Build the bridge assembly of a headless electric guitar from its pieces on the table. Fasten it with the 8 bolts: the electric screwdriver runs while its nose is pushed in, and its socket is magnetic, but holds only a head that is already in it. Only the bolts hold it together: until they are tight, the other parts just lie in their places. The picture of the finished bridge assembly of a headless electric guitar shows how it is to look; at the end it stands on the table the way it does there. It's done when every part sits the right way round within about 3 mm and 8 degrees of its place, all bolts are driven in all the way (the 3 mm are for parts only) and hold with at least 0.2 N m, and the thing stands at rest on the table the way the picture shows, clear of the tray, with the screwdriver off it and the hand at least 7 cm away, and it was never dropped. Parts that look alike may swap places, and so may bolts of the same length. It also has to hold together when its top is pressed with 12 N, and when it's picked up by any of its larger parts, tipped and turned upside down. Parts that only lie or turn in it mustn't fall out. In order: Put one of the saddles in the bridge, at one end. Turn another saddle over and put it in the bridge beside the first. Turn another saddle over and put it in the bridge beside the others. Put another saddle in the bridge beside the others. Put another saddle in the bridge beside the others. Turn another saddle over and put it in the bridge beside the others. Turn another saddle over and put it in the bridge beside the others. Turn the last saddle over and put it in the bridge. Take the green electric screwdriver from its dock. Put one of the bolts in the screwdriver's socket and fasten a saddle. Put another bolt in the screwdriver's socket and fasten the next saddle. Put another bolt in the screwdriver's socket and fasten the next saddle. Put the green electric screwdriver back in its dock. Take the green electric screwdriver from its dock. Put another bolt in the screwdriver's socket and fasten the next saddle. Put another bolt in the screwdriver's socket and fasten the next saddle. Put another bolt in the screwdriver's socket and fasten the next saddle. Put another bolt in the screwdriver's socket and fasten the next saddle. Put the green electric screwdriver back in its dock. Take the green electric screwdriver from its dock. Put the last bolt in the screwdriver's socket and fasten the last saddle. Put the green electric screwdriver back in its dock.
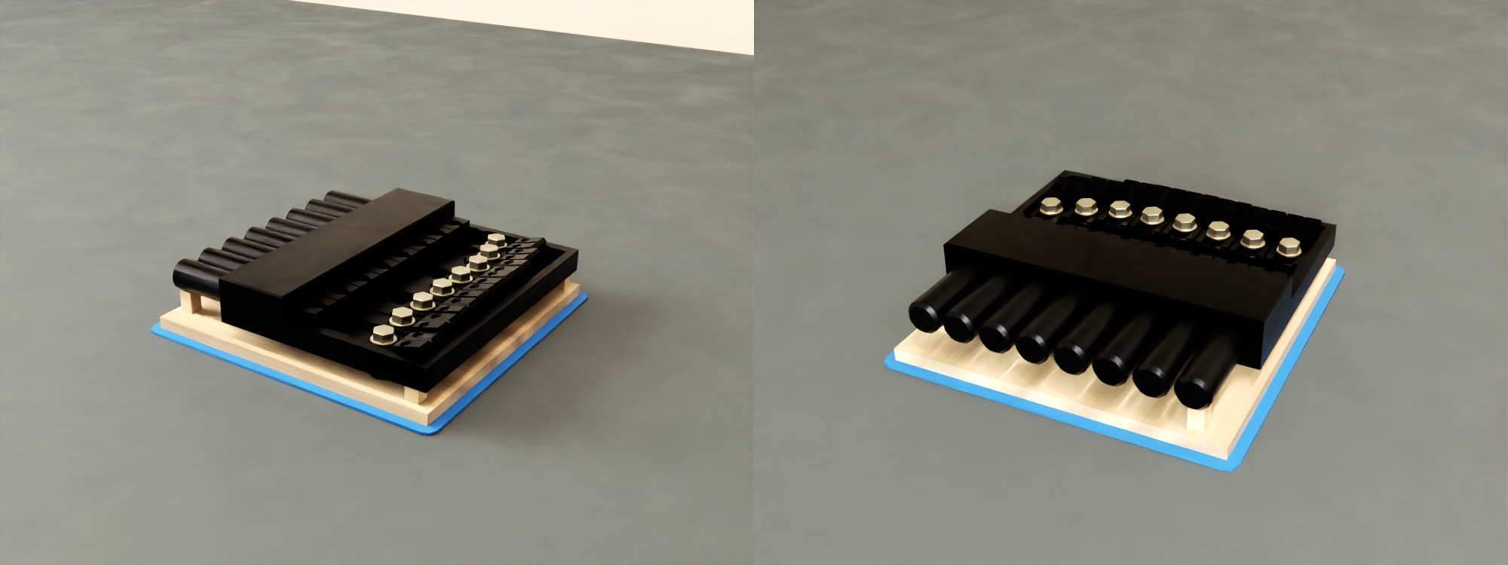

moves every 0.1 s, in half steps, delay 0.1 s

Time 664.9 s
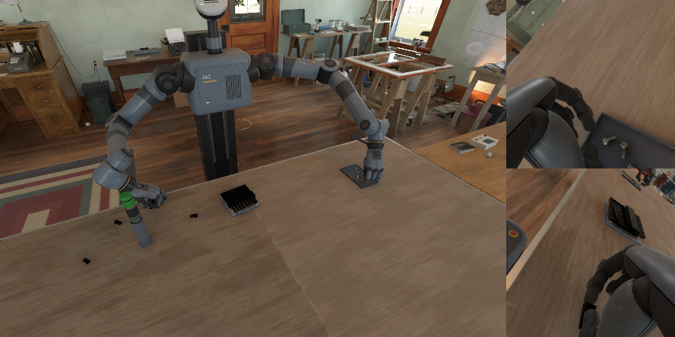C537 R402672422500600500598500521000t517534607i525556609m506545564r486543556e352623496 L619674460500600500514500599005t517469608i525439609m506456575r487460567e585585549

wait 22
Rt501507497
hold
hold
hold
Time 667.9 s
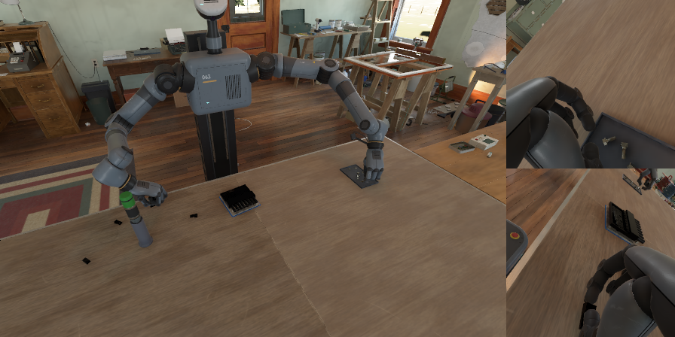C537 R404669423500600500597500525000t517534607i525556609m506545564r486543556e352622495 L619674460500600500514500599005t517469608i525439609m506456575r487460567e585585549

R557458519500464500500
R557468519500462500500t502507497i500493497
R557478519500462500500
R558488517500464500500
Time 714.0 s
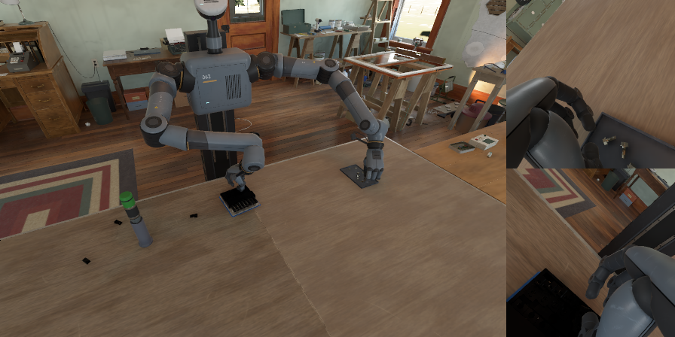C537 R478671446500600500441500581006t517530608i525562609m506544575r487540567e414602441 L619674460500600500514500599005t517469608i525439609m506456575r487460567e585585549

R498508499
R498510499
R500508500
R500506500
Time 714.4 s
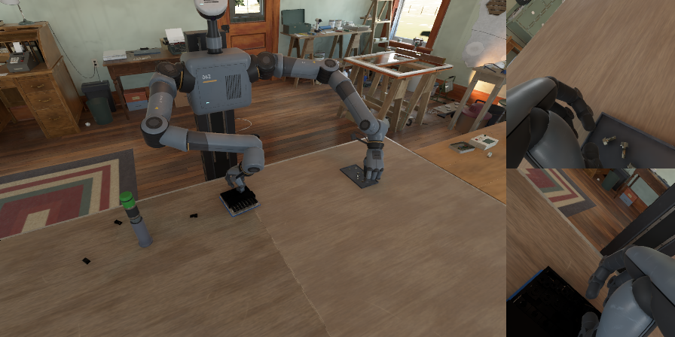C537 R478673446500600500441500581006t517530608i525562609m506544575r487540567e414603442 L619674460500600500514500599005t517469608i525439609m506456575r487460567e585585549

R500504500
R499504502
hold
R500502500
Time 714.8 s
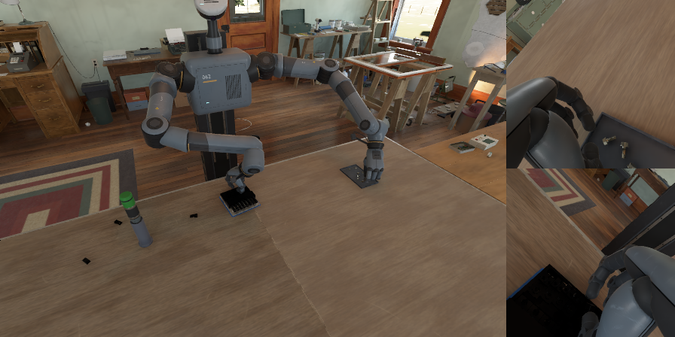C537 R478674446499600500441500581006t517530608i525562609m506544575r487540567e414603442 L619674460500600500514500599005t517469608i525439609m506456575r487460567e585585549

R500502500
R500504500
R500500500
hold
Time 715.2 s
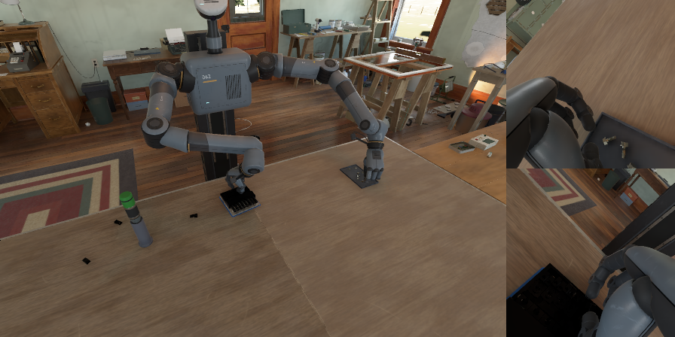C537 R478674446500600500441500581006t517531607i525562609m506544575r487540567e414604442 L619674460500600500514500599005t517469608i525439609m506456575r487460567e585585549

Rt500499500
hold
hold
hold
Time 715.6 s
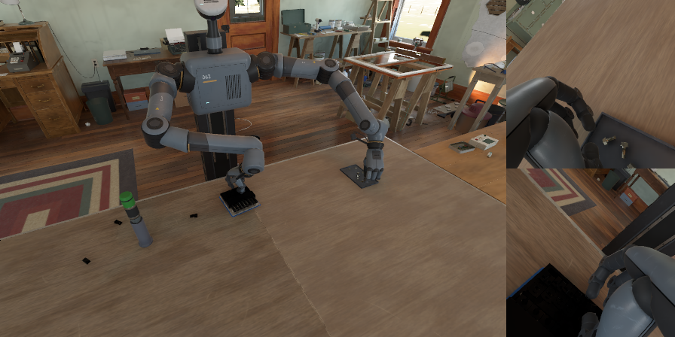C537 R478674446500600500441500581007t517529607i525562609m506544575r487540567e414604442 L619674460500600500514500599005t517469608i525439609m506456575r487460567e585585549

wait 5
Rt500503500i500498500
Rt500505500i499495500
Rt500505500
Ri500495500
Rt500502500i500495500
Rt500502500i500500499
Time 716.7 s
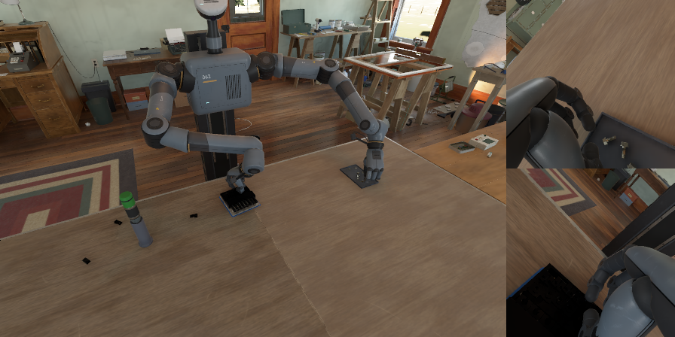C537 R478674446500600500441500581000t517534608i525558609m506544575r487540567e414604442 L619674460500600500514500599005t517469608i525439609m506456575r487460567e585585549

Rt500501499i500497498r500500499
Rt501503498i500496497m500500497r500500497
Ri500495498
Rm500500497r500500497
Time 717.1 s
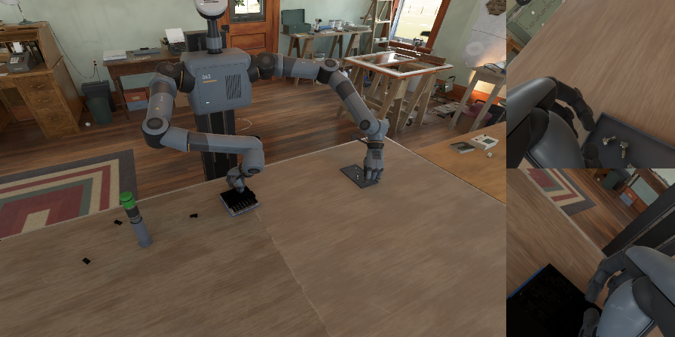C537 R478674446500600500441500581000t517535607i525557609m506544574r487540566e414604442 L619674460500600500514500599005t517469608i525439609m506456575r487460567e585585549

Rm500500497r500500497
Rm500500497r500500497
Rm500500497r500500497
Rm500500497r500500497
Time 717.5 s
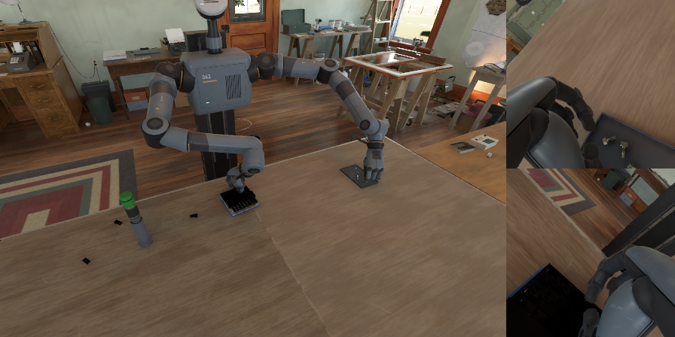C537 R478674446500600500441500581000t517534607i525556609m506544570r487540562e414604442 L619674460500600500514500599005t517469608i525439609m506456575r487460567e585585549

Rm500500497r500501498
Rm500500497
Rr500501499
Rr500501499
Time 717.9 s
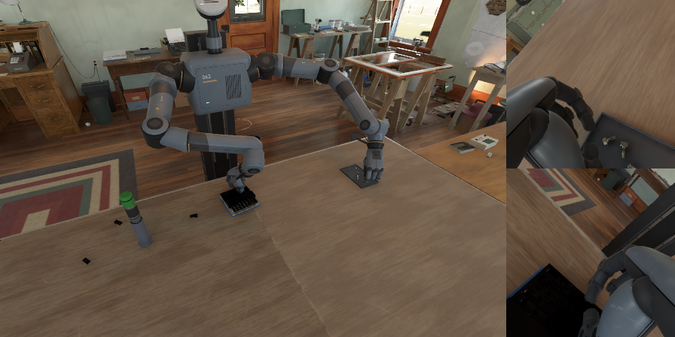C537 R478674446500600500441500581000t517534607i525556609m506544566r487541559e414604442 L619674460500600500514500599005t517469608i525439609m506456575r487460567e585585549

Rt500503499
hold
hold
R500500500500506500500
R498500499500512500500
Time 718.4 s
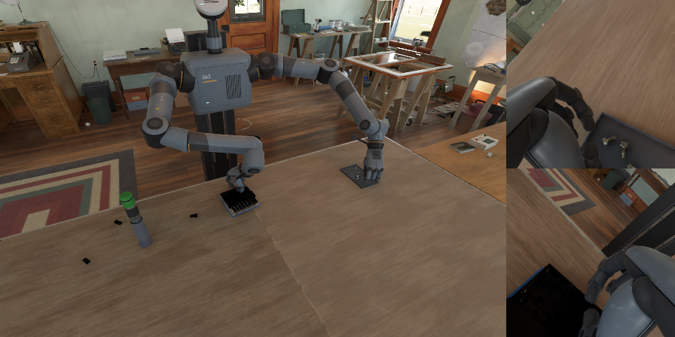C537 R478674446500600500441500581000t517534607i525556609m506544565r487542558e414604442 L619674460500600500514500599005t517469608i525439609m506456575r487460567e585585549

R498500499500516500500
R498500499500518500500
R498500499500518500500
R497500501500516500500
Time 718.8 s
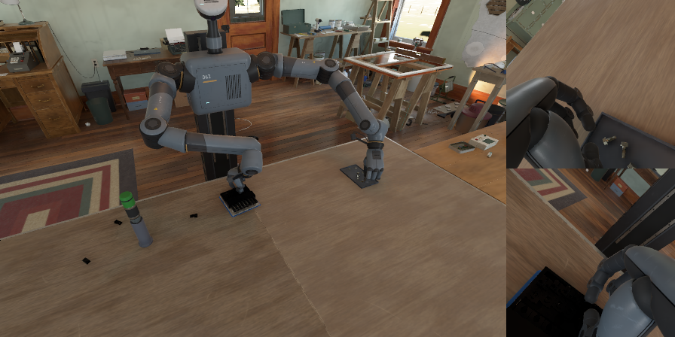C537 R478674446499600500450500587000t517534608i525556609m506544565r487542558e412604442 L619674460500600500514500599005t517469608i525439609m506456575r487460567e585585549

R499500502500516500500
R500500500500516500500t501504498
R498500499500516500500t501503499i500497499
R498502499501516498500
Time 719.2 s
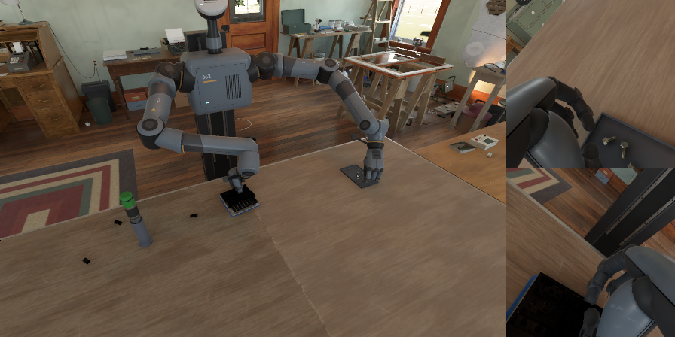C537 R478674446499600500461500592000t517535607i525555608m506544565r487542558e410605442 L619674460500600500514500599005t517469608i525439609m506456575r487460567e585585549

R498502499501512498500
Ri500496498
hold
Rt501504498
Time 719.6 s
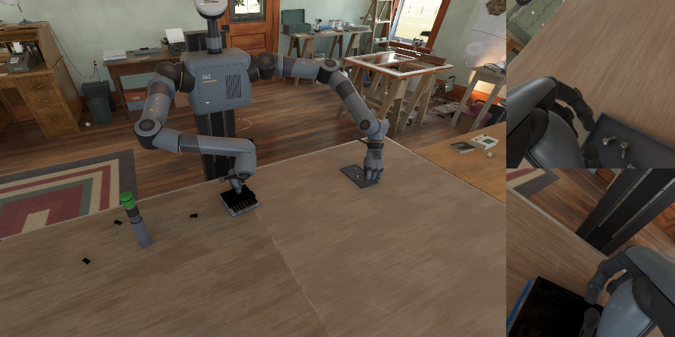C537 R478674446500600500469500595000t517535607i525554609m506544565r487542558e408605443 L619674460500600500514500599005t517469608i525439609m506456575r487460567e585585549

R497502501
R498502504
Rt501504499
R502502501
hold
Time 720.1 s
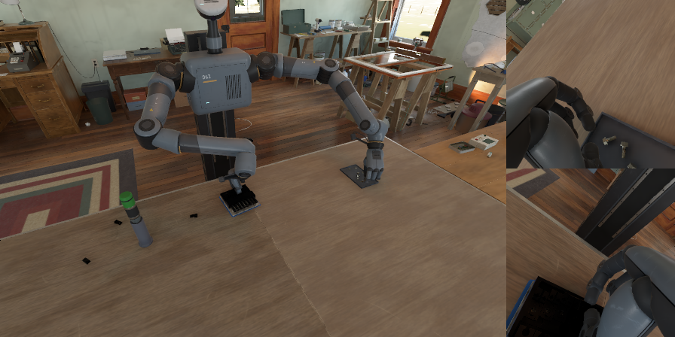C537 R478674446500600500469500595000t517535607i525554608m506544565r487542558e407605443 L619674460500600500514500599005t517469608i525439609m506456575r487460567e585585549

R500502500t501503499i500497499
R500500500t500501499i500499499
R499498502t500499500i500501500
R500492500
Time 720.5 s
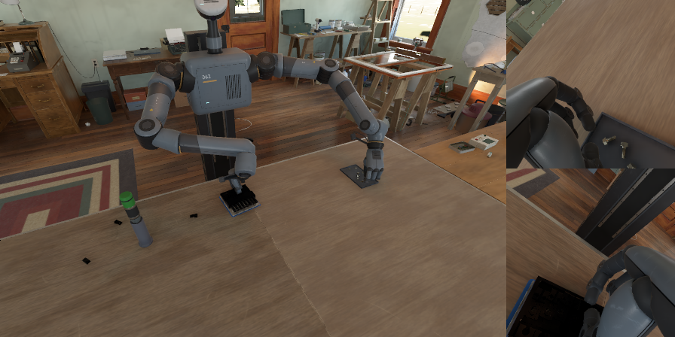C537 R478674446500600500469500595000t517535607i525554609m506544565r487542558e408605443 L619674460500600500514500599005t517469608i525439609m506456575r487460567e585585549

R500486500
R508474501t500499500i500501500
R515464505t500497500i500503500
R514472504t500492502i501511500m500500503r500499503
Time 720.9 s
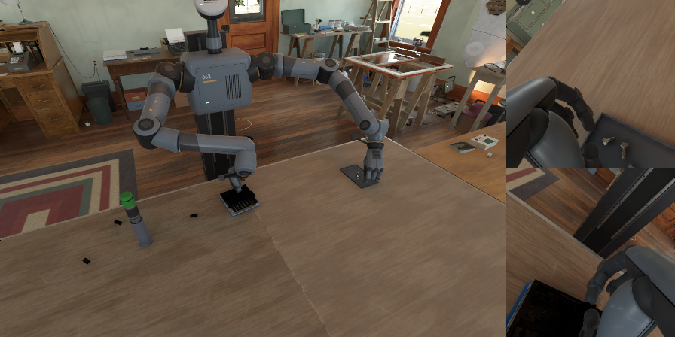C537 R478671446500600500469500595000t517534607i525555609m506544565r487542558e408604442 L619674460500600500514500599005t517469608i525439609m506456575r487460567e585585549

Rt500494501i501512500m500500506r500499505
R500498500t500496500i501511500m500500506r500499506
Ri501507500m500500506r500499505
hold
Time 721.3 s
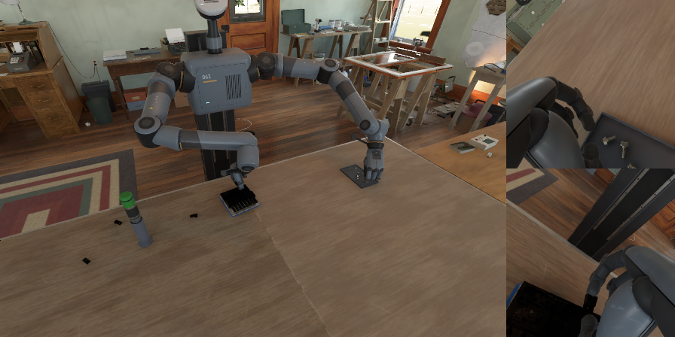C537 R480667447500600500469500595011t517527608i526567609m506544570r487541563e409603442 L619674460500600500514500599005t517469608i525439609m506456575r487460567e585585549

Ri500501500m500500503r500500502
Ri500498500
Rt501500500i500497500r500500501
Ri500497500
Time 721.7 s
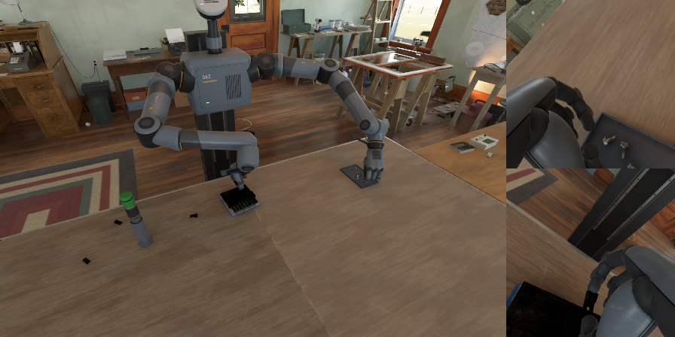C537 R480667447500600500469500595014t517527608i526570609m506544575r487540566e408603442 L619674460500600500514500599005t517469608i525439609m506456575r487460567e585585549

Ri500497500
Ri500497500
hold
Ri500498500
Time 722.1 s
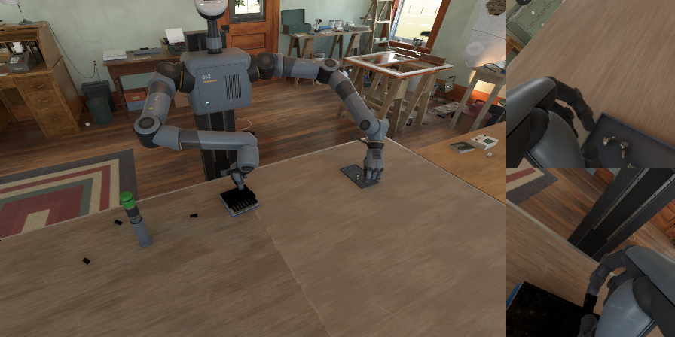C537 R480667447500600500469500595011t518527608i526566609m506544575r487540567e408603442 L619674460500600500514500599005t517469608i525439609m506456575r487460567e585585549

hold
hold
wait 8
Ri500501500
hold
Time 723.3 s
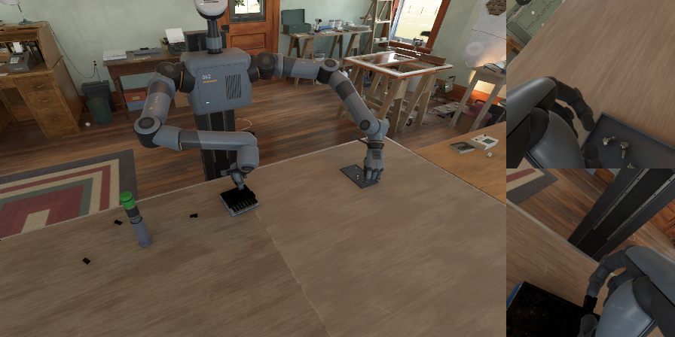C537 R480667447500600500469500595010t518527608i526565609m506544575r487540567e408603442 L619674460500600500514500599005t517469608i525439609m506456575r487460567e585585549

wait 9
Ri500499500
hold
hold
hold
hold
